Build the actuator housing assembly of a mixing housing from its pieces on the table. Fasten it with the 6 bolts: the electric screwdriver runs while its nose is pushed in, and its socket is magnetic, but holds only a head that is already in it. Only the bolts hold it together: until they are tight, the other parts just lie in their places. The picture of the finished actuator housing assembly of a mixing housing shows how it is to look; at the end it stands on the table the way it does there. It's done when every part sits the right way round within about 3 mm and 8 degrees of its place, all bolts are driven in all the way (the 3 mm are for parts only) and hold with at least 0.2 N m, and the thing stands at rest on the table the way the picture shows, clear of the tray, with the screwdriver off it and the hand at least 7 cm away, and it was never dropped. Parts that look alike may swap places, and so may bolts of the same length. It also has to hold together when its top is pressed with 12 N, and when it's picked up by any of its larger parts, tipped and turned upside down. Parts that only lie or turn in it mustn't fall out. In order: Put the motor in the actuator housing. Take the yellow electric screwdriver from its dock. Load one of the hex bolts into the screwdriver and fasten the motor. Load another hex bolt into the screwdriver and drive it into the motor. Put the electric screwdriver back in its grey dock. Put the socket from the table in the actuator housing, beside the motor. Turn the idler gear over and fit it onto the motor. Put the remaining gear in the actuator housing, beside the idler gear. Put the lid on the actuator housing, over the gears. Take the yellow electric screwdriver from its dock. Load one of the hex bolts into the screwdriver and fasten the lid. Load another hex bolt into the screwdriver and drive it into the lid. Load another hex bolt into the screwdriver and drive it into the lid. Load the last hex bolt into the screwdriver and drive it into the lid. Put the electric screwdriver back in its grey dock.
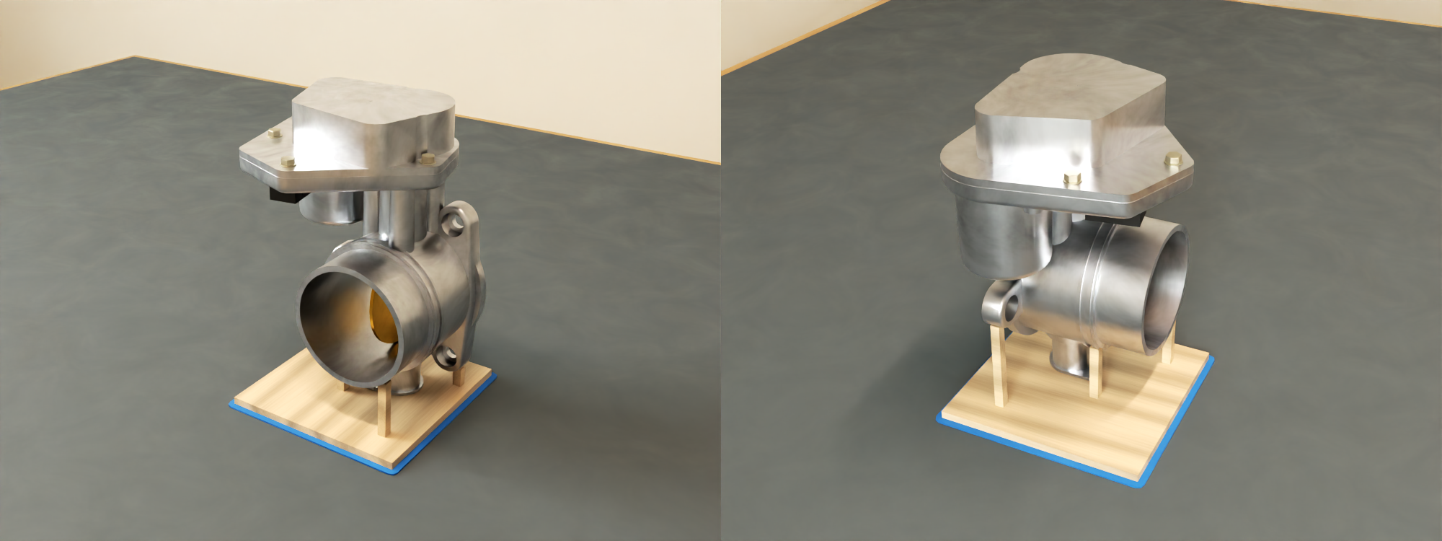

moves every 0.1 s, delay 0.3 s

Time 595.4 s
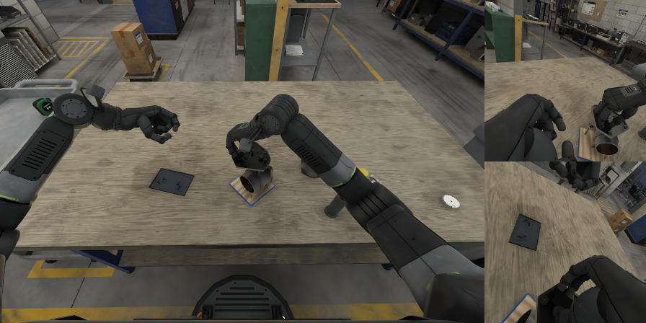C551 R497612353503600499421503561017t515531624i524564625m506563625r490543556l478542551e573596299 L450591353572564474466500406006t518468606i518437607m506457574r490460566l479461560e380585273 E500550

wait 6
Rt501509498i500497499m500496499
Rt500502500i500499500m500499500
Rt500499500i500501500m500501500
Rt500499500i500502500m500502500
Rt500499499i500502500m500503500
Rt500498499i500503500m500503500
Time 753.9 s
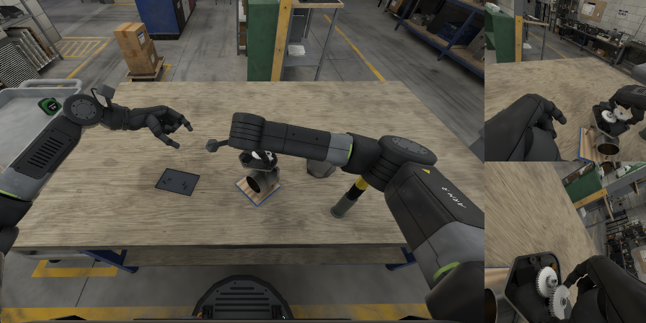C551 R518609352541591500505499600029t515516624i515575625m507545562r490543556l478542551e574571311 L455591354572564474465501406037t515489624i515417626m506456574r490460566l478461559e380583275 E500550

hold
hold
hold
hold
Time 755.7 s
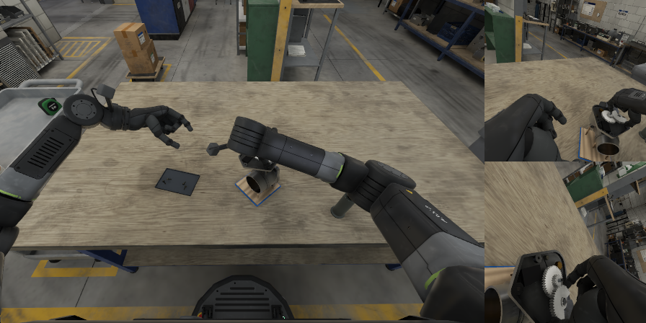C551 R518612352541591500505498600029t515516624i515575625m507545562r490543556l478542551e571585306 L455592354572564474465501406037t515489624i515417626m506456574r490460566l478461559e380583275 E500550

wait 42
Rt502516498i502484497
Rt500505499i500495499
Rt500499500i500501500
Rt500499500i500501500
Rt500498500i500502500
Rt500498500i500502500
Rt500495500i500506500m500499502r500499501l500499501
Rt501495500i501506500m500499506r500500503l500500503
Rt501495500i500505500r500499504l500499504
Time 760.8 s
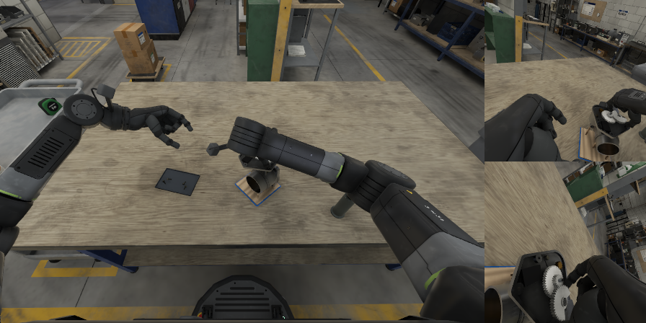C551 R518612352541591499505499600033t514514624i515578625m507545562r490543556l478542551e571585306 L455592354572564474465501406037t515489624i515417626m506456574r490460566l478461559e380583275 E500550

Ri500501500m500500506r500499503l501498506
Rt502496500m500500506r500497504
Rr500498504l500500502
R501499499r500498503l500500502
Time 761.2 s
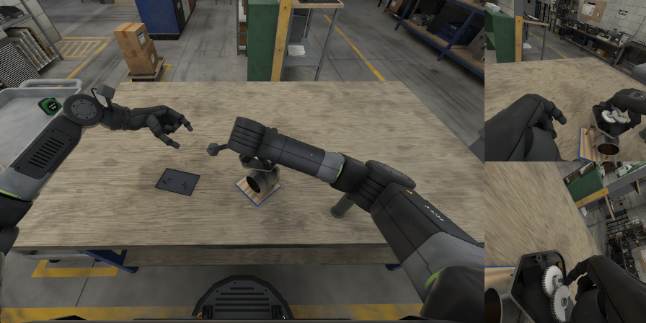C551 R518612352541591499505499600039t514510624i515584625m507544569r490542560l478541556e571585306 L455592354572564474465501406037t515489624i515417626m506456574r490460566l478461559e380583275 E500550

R501493499r500500502
R501486499m499500501r500500502e501492504
R500477499t501501500l501499501e504475511
R501473498t500502500r500501501e507462515
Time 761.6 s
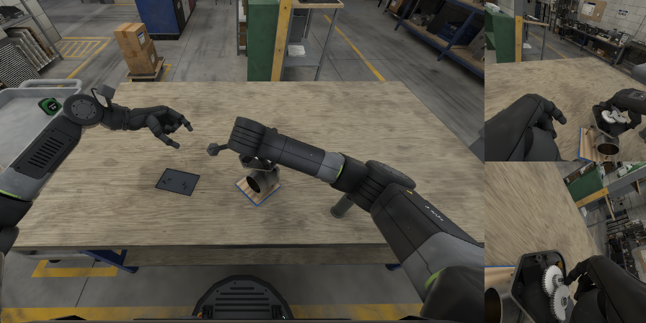C551 R518612352541591499505499600040t515509624i515584625m507544573r490539564l478540559e571585306 L455592354572564474465501406037t515489624i515417626m506456574r490460566l478461559e380583275 E500550

R501473499t499502500e507462514
R501478499e504471510
R501487499
R501494499
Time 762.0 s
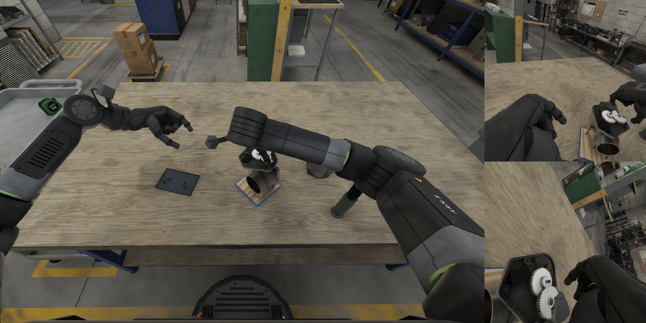C551 R518604352541591500504498600040t516509624i515584625m506544574r490540566l479539560e573577310 L455592354572564474465501406037t515489624i515417626m506456574r490460566l478461559e380583275 E500550

hold
hold
hold
hold
hold
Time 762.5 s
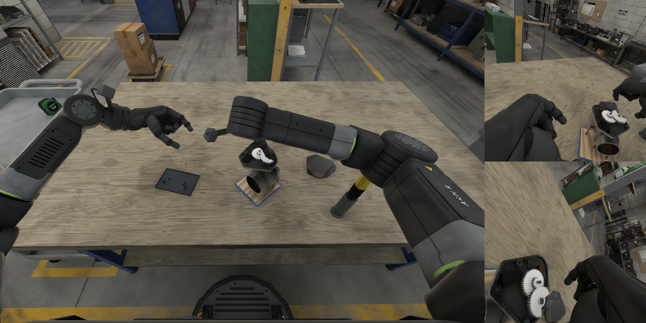C551 R518600352541591499505499600039t515510624i515584625m506544574r490540566l479539560e574570312 L455592354572564474465501406037t515489624i515417626m506456574r490460566l478461559e380583275 E500550

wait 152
R501499499500500501500
R507497499499499504500e512495498
R514496499499497509500e527490495
R525494500498496515500
R533493500496494521500
R541491501495493526500
R545490500495493529500
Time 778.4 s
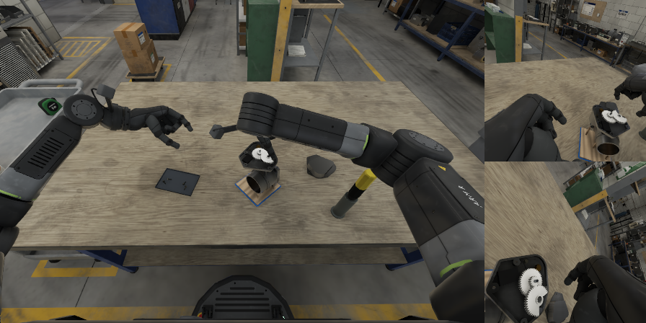C551 R521599352534594500502500600039t515510624i515584625m506544574r490540566l479539560e578568311 L455592354572564474465501406037t515489624i515417626m506456574r490460566l478461559e380582275 E500550

R547490500496493530500
R546489501496492530500
R547489502496492530500
R546490502495492530500
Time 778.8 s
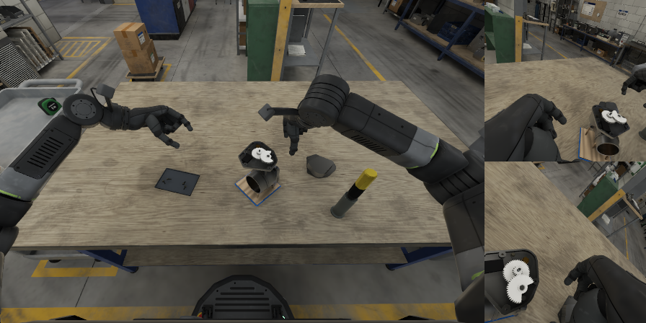C551 R534596352501600495492506600039t515510624i515584625m506544574r490540566l479539560e601570299 L455591354572564474465501406037t515489624i515417626m506456574r490460566l478461559e380583275 E500550

R546491501495492530500
R546491501495492530500
R543491502496493528500
R538493503496494526500
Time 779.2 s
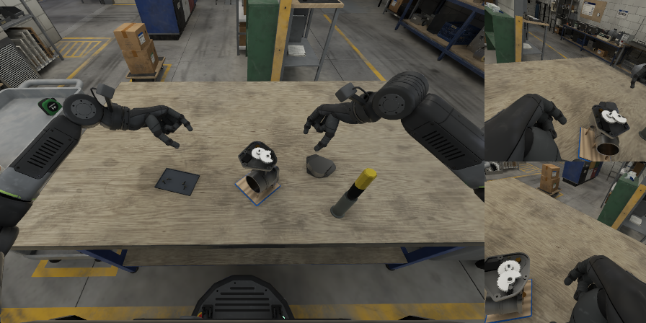C551 R550593353464592486479506598039t515510624i515584625m506544574r490540566l479539560e619570279 L455591354572564474465501406037t515489624i515417626m506456574r490460566l478461559e380583275 E500550

R528495502497495521500
R519496500498496515500
R510496499499497509500
R504498499
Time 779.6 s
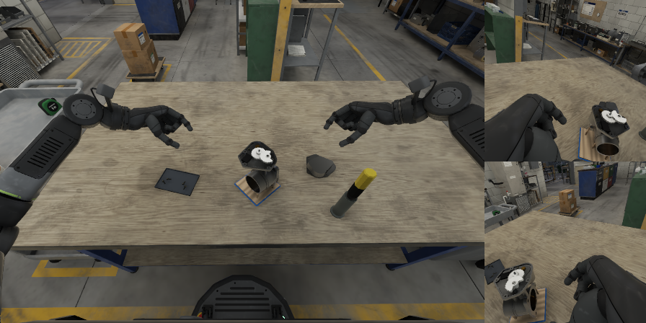C551 R566589354433570476468501595039t515510624i515584625m506544574r490540566l479539560e624572268 L455591354572564474465501406037t515489624i515417626m506456574r490460566l478461559e379583275 E500550

hold
R499499499
hold
hold
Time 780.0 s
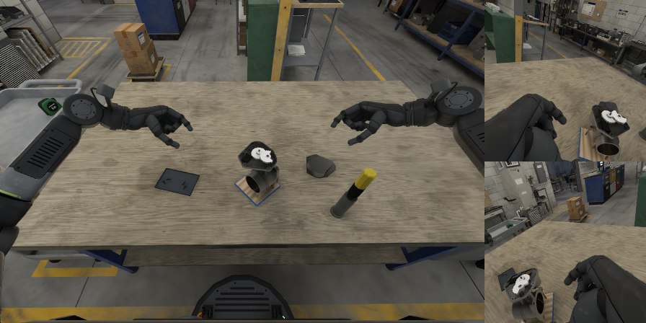C551 R569588354428564474466500594039t515510624i515584625m506544574r490540566l479539560e623574268 L455591354572564474465501406037t515489624i515417626m506456574r490460566l478461559e380583275 E500550

B500498500
B500491500
B500479500
B500467501
B500457501
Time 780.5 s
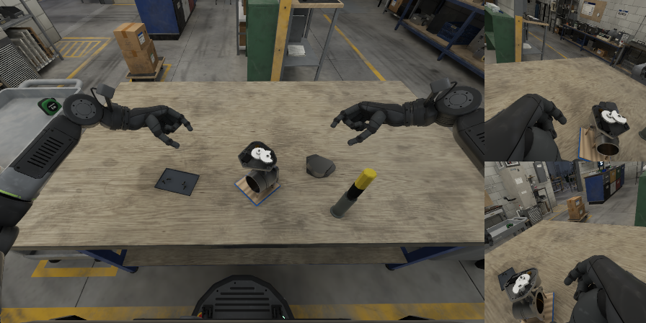C551 R569588354428564474466500594039t515510624i515584625m506544574r490540566l479539560e624574268 L455591354572564474465501406037t515489624i515417626m506456574r490460566l478461559e380583275 E500550

B500449501
B500443500
B500438501
B500437501
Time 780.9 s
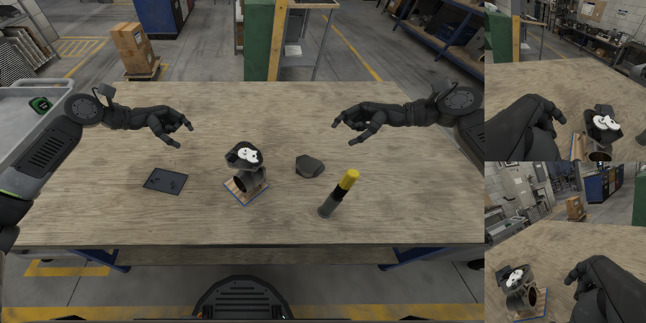C551 R570588354428564474466500594039t515510624i515584625m506544574r490540566l479539560e622574268 L455591354572564474465501406037t515489624i515417626m506456574r490460566l478461559e378583275 E500550

B500439501
B500443500
B500449500
B500456500
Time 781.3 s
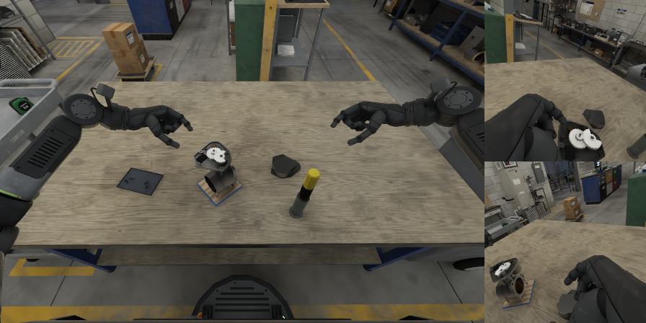C551 R569588354428564474466500594039t515510624i515584625m506544574r490540566l479539560e620574268 L455591354572564474465501406037t515489624i515417626m506456574r490460566l478461559e376583275 E500550

B500465501
B500477501
B500489500
hold
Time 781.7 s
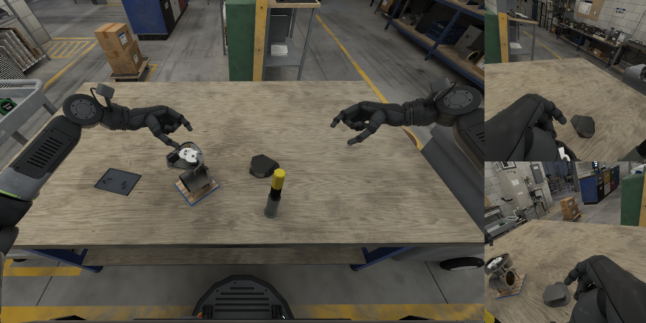C551 R568588354428564474466500594039t515510624i515584625m506544574r490540566l479539560e621574268 L454591354572564474465501406037t515489624i515417626m506456574r490460566l478461559e377583275 E500550

hold
hold
hold
hold
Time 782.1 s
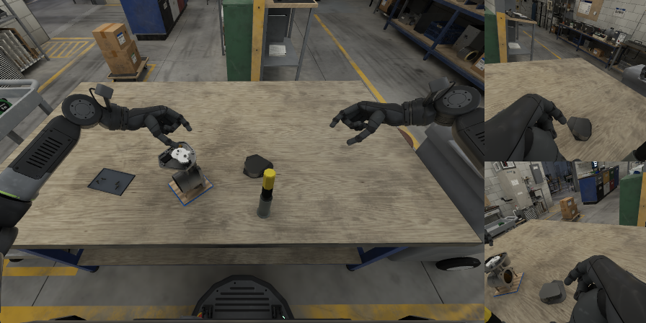C551 R568588354428564474466500594039t515510624i515584625m506544574r490540566l479539560e623574269 L454591354572564474466501406037t515489624i515417626m506456574r490460566l478461559e379583275 E500550

hold
hold
hold
hold
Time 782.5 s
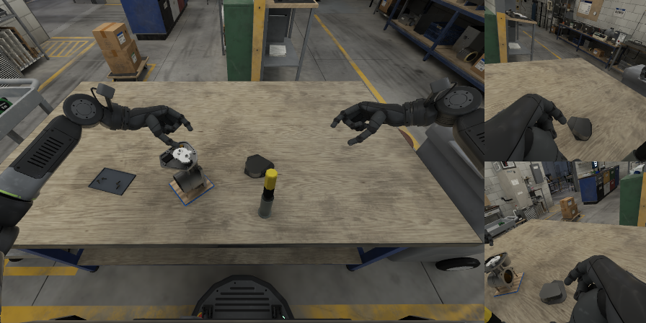C551 R569588354428564474466500594039t515510624i515584625m506544574r490540566l479539560e623574268 L455591354572564474465501406037t515489624i515417626m506456574r490460566l478461559e379583275 E500550

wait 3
Lt500502500i501497500m500500503
Lt500509501i503490501m499498520
Lt500517500i505483500m499478541
Lt500519499i506484499m500453545
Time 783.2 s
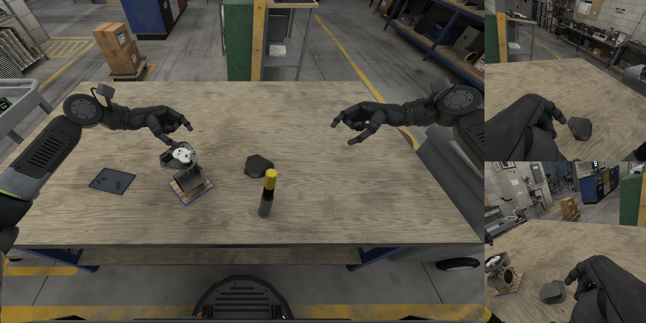C551 R569588354428564474466500594039t515510624i515584625m506544574r490540566l479539560e623574268 L455591354572564474465501406037t515489624i515417626m506456574r490460566l478461559e379583275 E500550

Lt500514497i506489498m501449527
Lt500507498i504494498m501465508
Lm501479500
hold
